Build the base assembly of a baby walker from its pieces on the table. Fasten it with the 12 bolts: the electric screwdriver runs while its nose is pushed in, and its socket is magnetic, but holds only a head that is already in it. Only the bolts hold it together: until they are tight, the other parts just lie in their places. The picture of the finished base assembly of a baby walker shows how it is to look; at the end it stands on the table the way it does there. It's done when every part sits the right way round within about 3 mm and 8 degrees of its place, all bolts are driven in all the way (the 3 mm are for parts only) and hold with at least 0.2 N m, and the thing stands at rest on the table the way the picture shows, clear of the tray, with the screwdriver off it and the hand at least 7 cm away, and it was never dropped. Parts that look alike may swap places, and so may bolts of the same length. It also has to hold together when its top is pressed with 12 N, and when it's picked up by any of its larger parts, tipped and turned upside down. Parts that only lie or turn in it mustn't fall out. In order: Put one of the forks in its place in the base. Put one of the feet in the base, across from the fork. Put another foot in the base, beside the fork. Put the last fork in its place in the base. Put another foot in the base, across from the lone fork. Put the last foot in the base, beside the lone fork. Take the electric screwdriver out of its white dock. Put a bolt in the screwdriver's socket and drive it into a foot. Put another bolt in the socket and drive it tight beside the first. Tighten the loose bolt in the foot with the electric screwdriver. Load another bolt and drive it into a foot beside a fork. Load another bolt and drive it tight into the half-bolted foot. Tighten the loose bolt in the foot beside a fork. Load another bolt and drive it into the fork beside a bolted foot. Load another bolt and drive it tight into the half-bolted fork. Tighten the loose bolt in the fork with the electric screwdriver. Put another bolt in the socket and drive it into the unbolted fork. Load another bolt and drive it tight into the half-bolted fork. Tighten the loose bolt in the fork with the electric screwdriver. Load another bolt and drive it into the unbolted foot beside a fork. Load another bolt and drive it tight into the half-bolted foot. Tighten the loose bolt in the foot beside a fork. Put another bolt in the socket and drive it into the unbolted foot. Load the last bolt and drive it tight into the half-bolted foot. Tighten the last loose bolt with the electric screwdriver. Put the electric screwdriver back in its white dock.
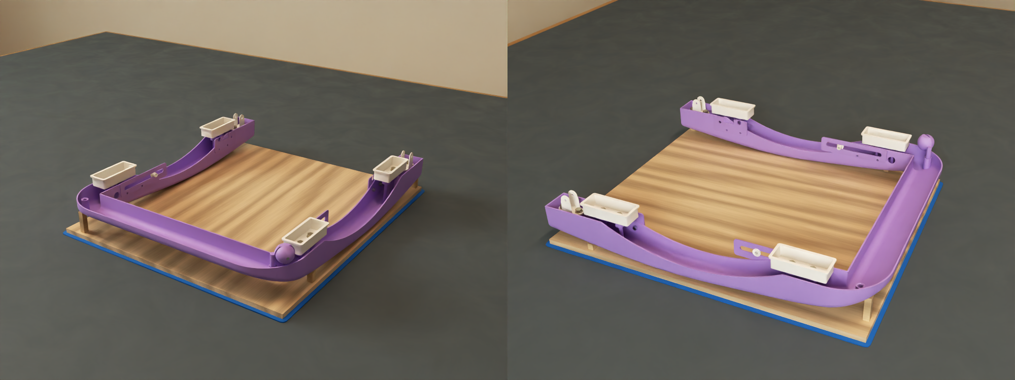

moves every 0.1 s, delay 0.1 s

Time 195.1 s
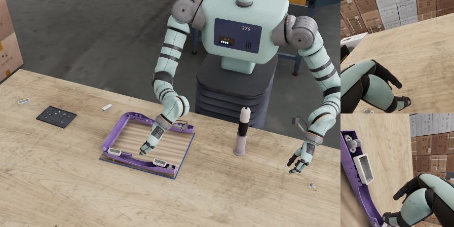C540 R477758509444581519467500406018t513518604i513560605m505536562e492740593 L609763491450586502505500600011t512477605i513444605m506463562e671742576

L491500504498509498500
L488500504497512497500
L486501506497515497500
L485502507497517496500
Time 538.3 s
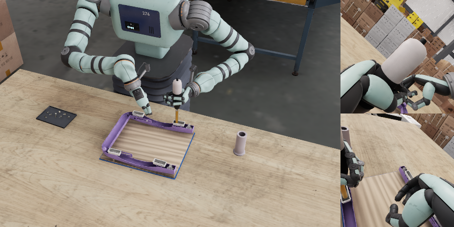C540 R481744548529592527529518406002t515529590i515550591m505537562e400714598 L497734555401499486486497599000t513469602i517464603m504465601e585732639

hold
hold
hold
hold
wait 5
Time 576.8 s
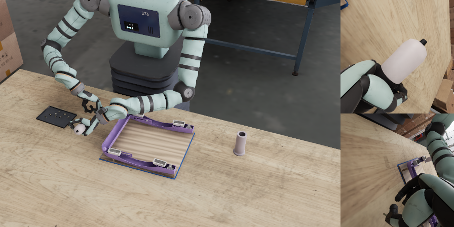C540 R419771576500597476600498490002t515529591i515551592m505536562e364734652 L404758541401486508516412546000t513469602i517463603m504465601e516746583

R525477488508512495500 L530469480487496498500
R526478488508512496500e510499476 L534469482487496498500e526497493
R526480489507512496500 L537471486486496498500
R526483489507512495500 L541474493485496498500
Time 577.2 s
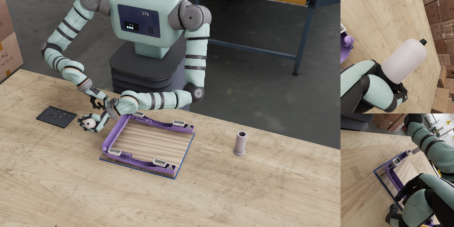C540 R430762571502599487596494471002t515529591i515551592m505536562e367733641 L418746533401490505511423562000t513469602i517463603m504465601e526746581

R526485488507513495500 L544477500485496498500
R526486488507513496500 L546478503485496498500
R525486489507512496500 L547480505485496499500
R525487488507512495500 L548482507485496498500
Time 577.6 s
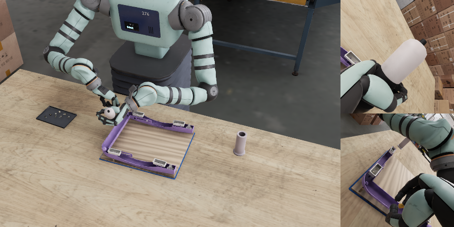C540 R442756565507600498588493453002t515529591i515551592m505536562e372732631 L437736532400494500504438579000t513469602i517463603m504465601e541747585

R525487488507513495500 L548483508484496498500e543495517
R525487489507513496500 L548483508484497498500
R525488489507512496500 L548483508485497498500
R525488489507512495500e520499483 L547486512486496498500
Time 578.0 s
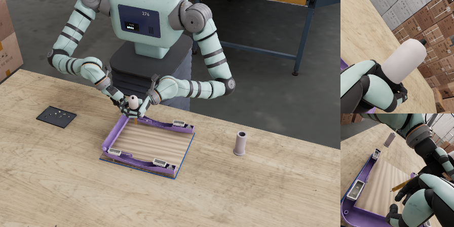C540 R453751560514599508576494436002t515529591i515551592m505536562e379730622 L459729534400496495497459591000t513469602i517463603m504465601e559745593

R525487489507512495500 L546489516486496499500
R524489489507513496500 L544492520487497499500
R524492489507513496500 L543496523488497498500
R524494490507512495500 L543499526488497498500
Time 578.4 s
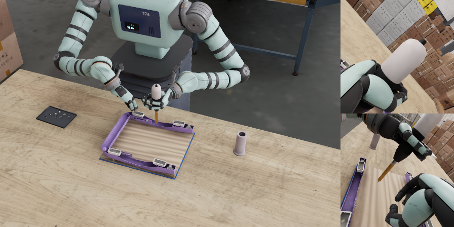C540 R465747554523596516562498422002t515529591i515551592m505536562e387729614 L480726541401498490491478597000t513469602i517463603m504465601e576740609

R523496490506512495500 L541500527489497499500
R523498490506513496500e519496489 L535502524491497499500
R522499490507513496500e515490487 L529504520492498499500
R519500491506511496500e510487488 L520505514494499500500
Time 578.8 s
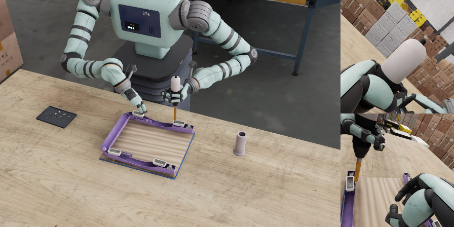C540 R476746549533592521547504412002t515529591i515551592m505536562e396727608 L497726551401498486486493599000t513469602i517463603m504465601e587731631

R516501493504508497500e507488489 L511505508497500500500
R510501496503506498500 L504504504t507482493
R506500498502504498500 L501502502
hold
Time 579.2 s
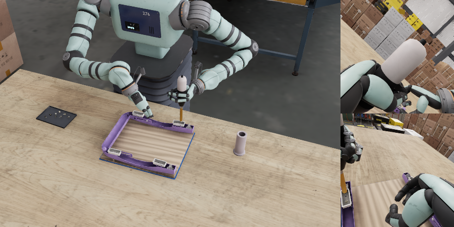C540 R483747546539589523536509407002t515529591i515551592m505536562e400722604 L501729554401497486486497599000t513469602i517463603m504465601e589728639

hold
hold
hold
hold
hold
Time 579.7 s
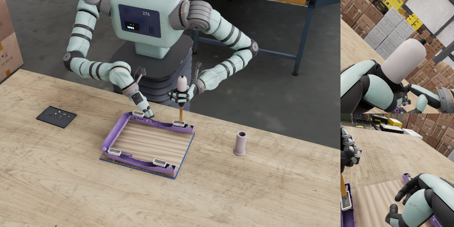C540 R483747546540589523536508407002t515529591i515551592m505536562e401723604 L501729554401497486486497599000t513469602i517463603m504465601e588728639

hold
hold
hold
hold
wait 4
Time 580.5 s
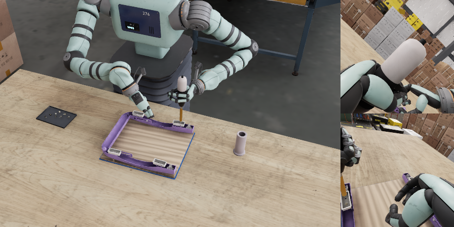C540 R483747546540589523536508407002t515529591i515551592m505536562e401723604 L501729554401497486486497599000t513469602i517463603m504465601e589728639

hold
hold
Li497520487
hold
hold
Lt506482493
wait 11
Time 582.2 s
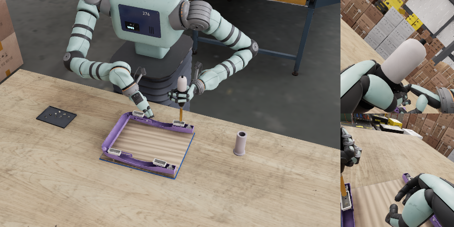C540 R483747546540589523536508407002t515529591i515551592m505536562e401723604 L501729554401497486486497599000t513469602i517463603m504465601e589728639

hold
hold
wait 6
L500499501
hold
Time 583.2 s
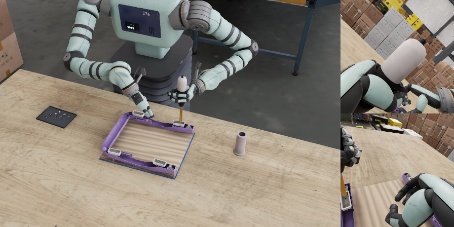C540 R483747546540589523536508407002t515529591i515551592m505536562e401723604 L501729554401497486486497599000t513469602i517463603m504465601e589728639

L500499501
L500500501
L500501501
L500501502
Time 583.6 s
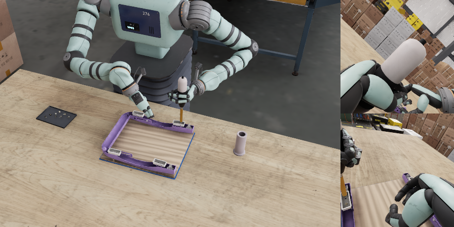C540 R483747546540589523536508407002t515529591i515551592m505536562e401723604 L502730554401497486486497599000t513469602i517463603m504465601e589728639

L499502502
L499502501
hold
L500499502
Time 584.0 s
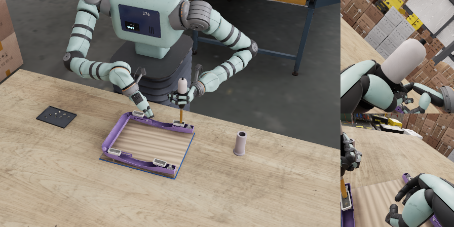C540 R483747546540589523536508407002t515529591i515551592m505536562e401723604 L502732554401497486486497599000t513469602i517463603m504465601e588728639

hold
hold
hold
hold
hold
hold
hold
hold
hold
hold
Li497521486
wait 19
L499499501
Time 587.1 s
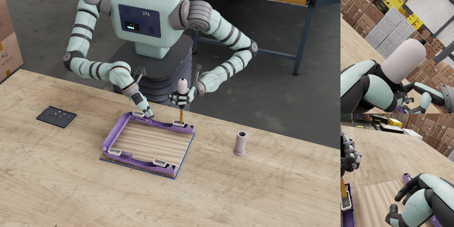C540 R483747546540589523536508407002t515529591i515551592m505536562e401723604 L502732554401497486486497599000t513469602i517463603m504465601e588728639

L498501501
L498501501
hold
hold
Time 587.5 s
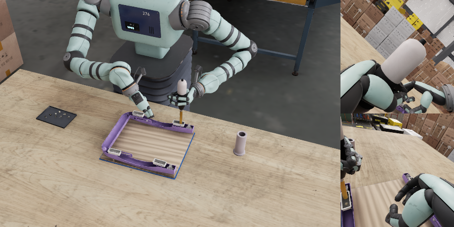C540 R483747546540589523536508407002t515529591i515551592m505536562e401723604 L501733554401497486486497599000t513469602i517463603m504465601e588729639

L500498501
hold
hold
hold
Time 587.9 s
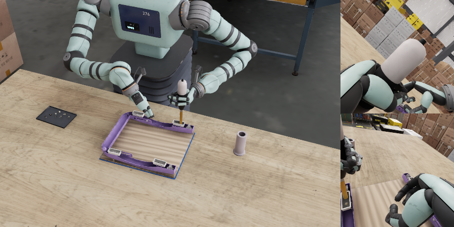C540 R483747546540589523536508407002t515529591i515551592m505536562e401723604 L501733554401497486486497599000t513469602i517463603m504465601e588729639

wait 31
L499499501
L500501501
L500501501
hold
hold
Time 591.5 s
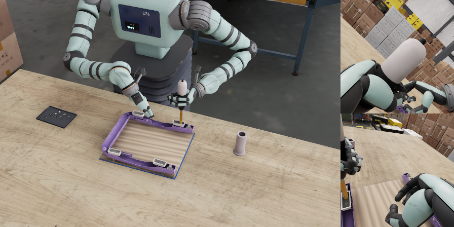C540 R483747546540589523536508407002t515529591i515551592m505536562e401723604 L501733554401497486486497599000t513469602i517463603m504465601e588729639

L499499501
hold
L499498501
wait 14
Li497521487
hold
hold
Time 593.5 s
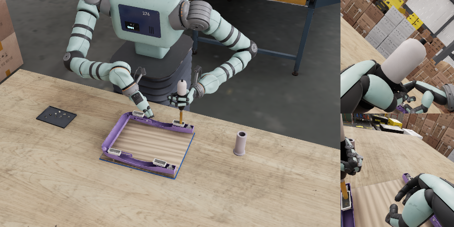C540 R483747546540589523536508407002t515529591i515551592m505536562e401723604 L501733554401498486486497599000t513469602i517463604m504465601e588729639

hold
Lt505483494
hold
hold
hold
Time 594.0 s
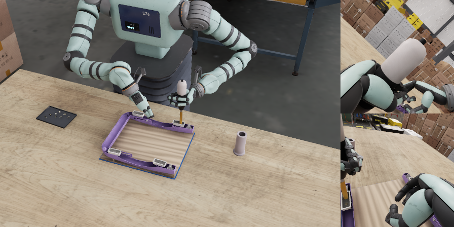C540 R483747546540589523536508407002t515529591i515551592m505536562e401723604 L501733554401498486486497599000t513469602i517463603m504465601e588729639

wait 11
Li497522485
hold
hold
Lt505482493i497521487
hold
R498498501
R494498503499501501500 L499499501t505483494
R487499506498502503500 L499500501t504484494i497523485
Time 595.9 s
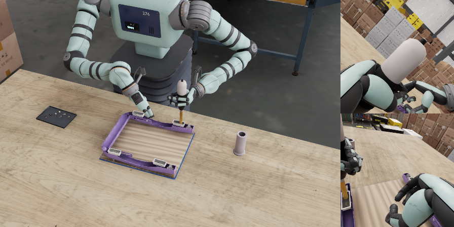C540 R483747546540589523536508407002t515529591i515551592m505536562e400723604 L501733554401498486486497599000t513468602i518462604m504465601e588729639

R478501508498504506500
R468502511497505508500 L500501502
R459503513496506510500 L500502502500499501500t505483494
R453504515496507511500 L500503501
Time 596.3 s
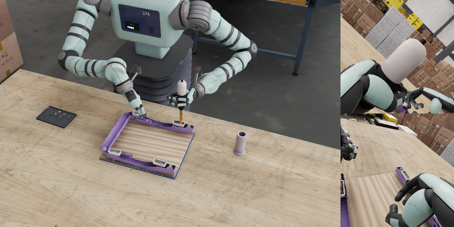C540 R473747549534592518530507405002t515529591i515551592m505536562e393723607 L501734554401498486486497599000t513469602i517463603m504465601e588729639

R451504516496507511500 L499503501500500501500
R451506515496507512500 L500502501
R452508515497507512500
R454509516497506511500 L501502500
